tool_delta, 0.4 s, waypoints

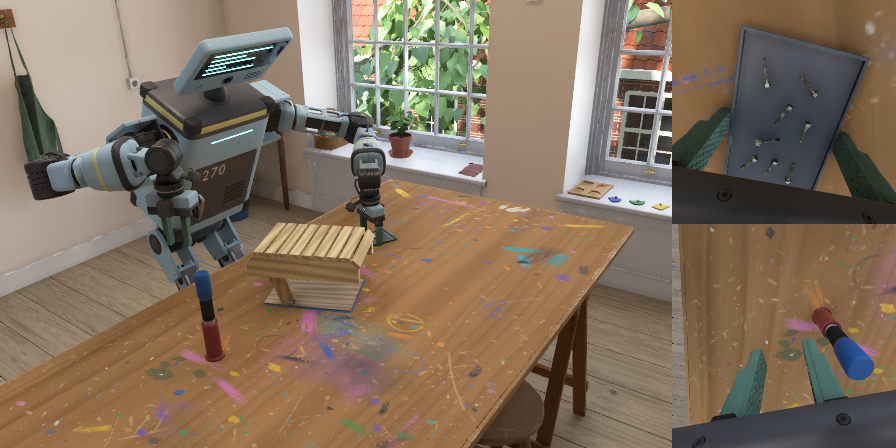R -408 589 1290, 0 100 0, 97 0 -25, 35. L 72 854 1820, 0 100 0, -42 0 91, 96. Base. Camera 868, -2 40 92, 100 6 0

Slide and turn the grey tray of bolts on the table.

R500500500 L512521499500500481490 B500500500
